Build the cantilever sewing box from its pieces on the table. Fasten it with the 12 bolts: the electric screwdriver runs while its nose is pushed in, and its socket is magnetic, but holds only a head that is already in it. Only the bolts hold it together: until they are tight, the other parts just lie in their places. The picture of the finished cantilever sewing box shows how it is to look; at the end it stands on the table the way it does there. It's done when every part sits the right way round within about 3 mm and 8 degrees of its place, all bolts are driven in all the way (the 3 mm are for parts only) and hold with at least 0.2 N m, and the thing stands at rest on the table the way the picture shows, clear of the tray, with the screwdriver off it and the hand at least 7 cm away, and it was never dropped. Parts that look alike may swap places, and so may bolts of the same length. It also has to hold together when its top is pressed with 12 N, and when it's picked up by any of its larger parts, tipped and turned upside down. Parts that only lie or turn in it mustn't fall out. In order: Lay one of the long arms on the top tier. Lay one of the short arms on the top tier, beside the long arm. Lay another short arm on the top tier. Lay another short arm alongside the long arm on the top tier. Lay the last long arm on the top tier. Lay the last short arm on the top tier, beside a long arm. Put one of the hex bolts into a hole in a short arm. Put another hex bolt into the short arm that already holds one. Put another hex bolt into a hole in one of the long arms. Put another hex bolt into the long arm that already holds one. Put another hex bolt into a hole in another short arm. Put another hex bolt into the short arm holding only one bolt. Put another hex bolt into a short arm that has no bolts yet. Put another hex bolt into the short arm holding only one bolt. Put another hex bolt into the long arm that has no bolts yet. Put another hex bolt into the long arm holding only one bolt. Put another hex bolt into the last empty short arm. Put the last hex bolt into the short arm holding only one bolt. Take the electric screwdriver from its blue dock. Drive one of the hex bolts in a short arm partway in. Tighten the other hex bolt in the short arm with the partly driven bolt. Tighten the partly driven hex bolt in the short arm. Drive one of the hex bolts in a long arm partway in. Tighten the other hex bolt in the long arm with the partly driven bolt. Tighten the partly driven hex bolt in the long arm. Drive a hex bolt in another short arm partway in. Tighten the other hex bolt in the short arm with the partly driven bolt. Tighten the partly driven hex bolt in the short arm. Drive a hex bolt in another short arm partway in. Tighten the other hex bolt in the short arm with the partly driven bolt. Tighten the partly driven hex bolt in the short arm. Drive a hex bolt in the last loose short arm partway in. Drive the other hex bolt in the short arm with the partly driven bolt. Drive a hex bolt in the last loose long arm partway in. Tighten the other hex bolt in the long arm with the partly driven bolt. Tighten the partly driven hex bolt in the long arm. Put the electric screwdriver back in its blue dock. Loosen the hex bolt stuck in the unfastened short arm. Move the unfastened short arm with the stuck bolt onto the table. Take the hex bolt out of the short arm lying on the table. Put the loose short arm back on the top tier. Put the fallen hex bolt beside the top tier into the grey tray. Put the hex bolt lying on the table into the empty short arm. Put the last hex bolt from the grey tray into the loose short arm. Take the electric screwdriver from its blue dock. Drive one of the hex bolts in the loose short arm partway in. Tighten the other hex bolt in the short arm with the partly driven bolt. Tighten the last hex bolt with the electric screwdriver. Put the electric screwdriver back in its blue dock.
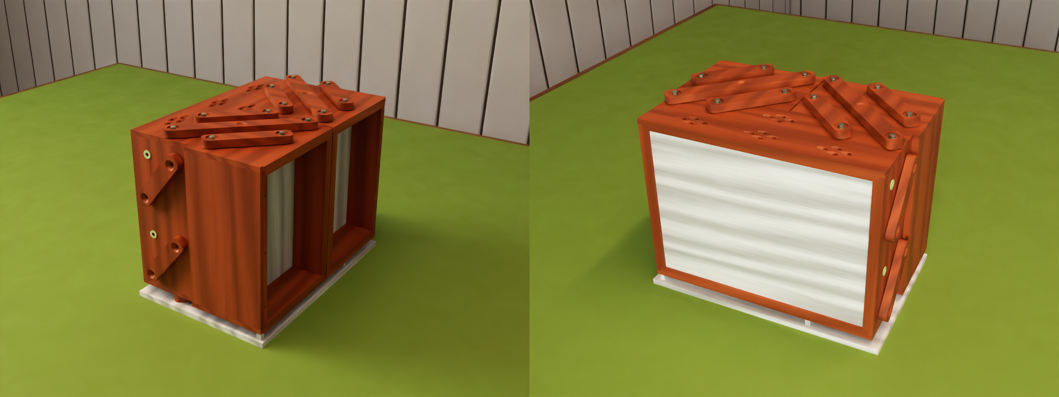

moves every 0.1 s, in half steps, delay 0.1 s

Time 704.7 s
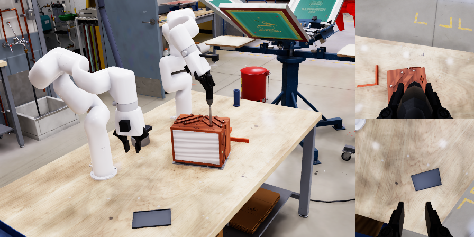C523 R447658557501600500598500478034e363594624 L524630642546586478454501411035e488587762

hold
hold
hold
hold
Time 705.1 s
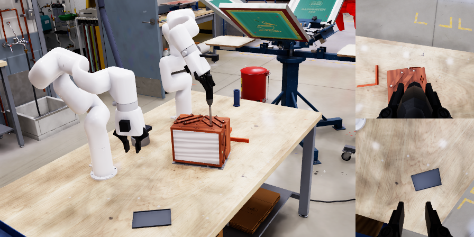C523 R447658557501600500598500478034e363594624 L524630642546586478454501411035e488587762

hold
hold
hold
hold
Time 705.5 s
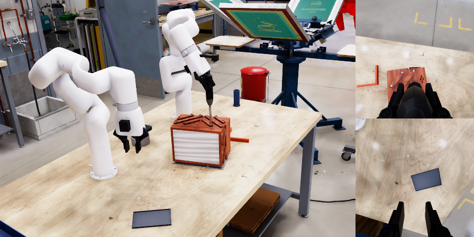C523 R447658557501600500598500478034e363594624 L524630642546586478454501411035e488587762

L500502500
L500502498
hold
hold
